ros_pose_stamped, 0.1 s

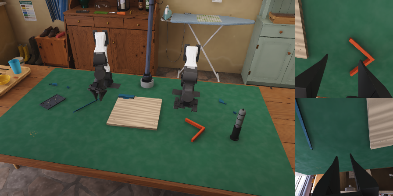R 379 -236 103, 42 -16 -89, 17 98 -10, 29. L 394 296 113, 2 -3 -100, 3 100 -3, 75. Camera 1441 267 916, -80 -15 -58, -18 98 0
right_pose: {position: {x: 0.3789, y: -0.2362, z: 0.1026}, orientation: {x: 0.071, y: 0.970, z: -0.067, w: 0.222}}
right_gripper: {position: 0.0294}
left_pose: {position: {x: 0.3941, y: 0.2960, z: 0.1133}, orientation: {x: 0.015, y: 1.000, z: -0.015, w: 0.011}}
left_gripper: {position: 0.0750}

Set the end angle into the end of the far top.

right_pose: {position: {x: 0.3691, y: -0.2648, z: 0.1057}, orientation: {x: -0.036, y: 0.982, z: -0.081, w: 0.169}}
right_gripper: {position: 0.0450}
